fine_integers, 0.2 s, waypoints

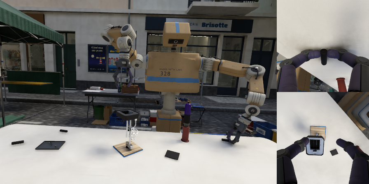R 349 -340 333, 1 0 -100, -64 77 0, 59, tips 0 -38 146, 0 37 146. L 317 326 -1, -10 -39 -91, 97 -25 0, 10, tips 0 15 129, 0 -11 129. Base. Camera 1158 -224 409, -99 -3 -14, -4 100 4
34938,-33972,33275,-10633,29490,9,5904,0,-3822,14607,0,3743,14632,31719,32637,-79,22459,17474,-4703,955,0,1516,12888,0,-1099,12934,0,0,0

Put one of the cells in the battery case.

34930,-33957,33287,-10634,29494,2,5953,0,-3844,14609,0,3775,14636,31718,32688,176,22459,17492,-4729,0,0,1173,12812,0,-498,12718,-1,1,0
